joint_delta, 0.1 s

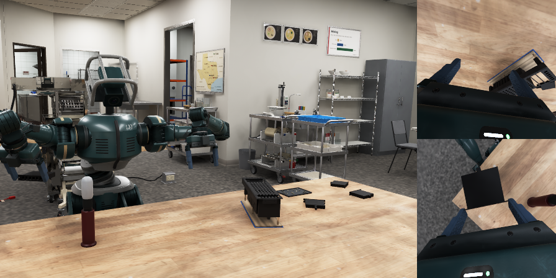R joints 116 47 -116 55 129 -116 -133, 473 -378 207, -39 29 -88, 60 80 0, 93. L joints 95 61 -74 114 89 -99 53, 444 270 183, 25 0 -97, 0 100 0, 110. Torso joints 251. Base. Camera 1755 -467 502, -86 50 -14, 50 87 2

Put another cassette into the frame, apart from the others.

R500500500500500499501487 L500501500501500500500500 B501514504
